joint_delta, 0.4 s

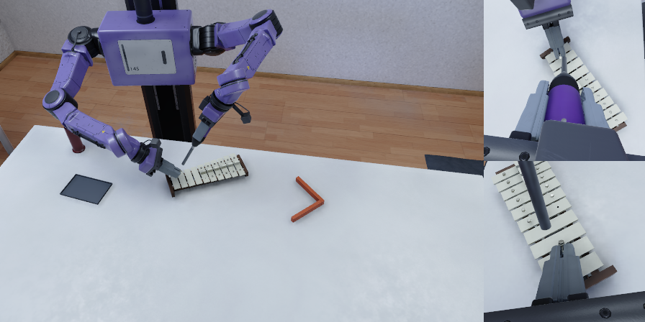R joints 72 13 105 70 83 66 -62, 566 126 64, 1 74 -67, 100 0 0, 2. L joints 134 45 47 81 -4 -93 -68, 556 227 233, -1 -49 -87, -90 38 -20, 37. Torso joints 619. Base. Camera 1466 341 1040, -70 1 -72, 2 100 -1

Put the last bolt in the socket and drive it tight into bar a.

R506503501504502506502498 L491507503505498518485490 B500500500
